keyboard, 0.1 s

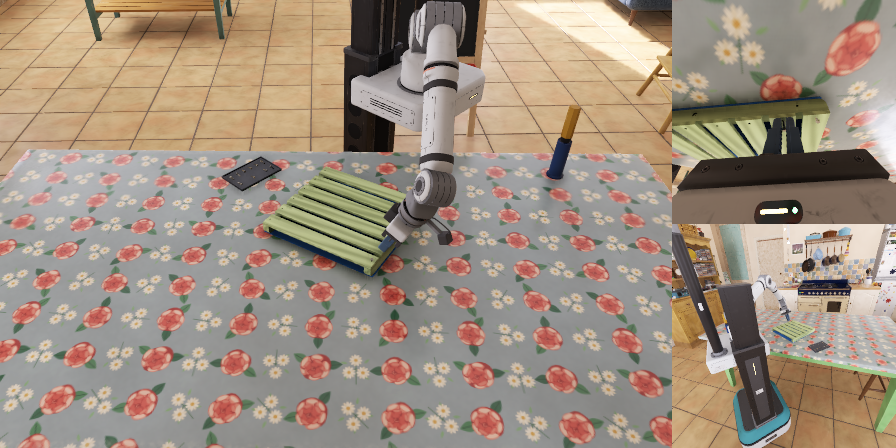R 115 858 958, -38 89 24, -53 0 -85, 6. Base. Camera 1672, 0 64 77, 100 0 0

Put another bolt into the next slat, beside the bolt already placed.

> x6
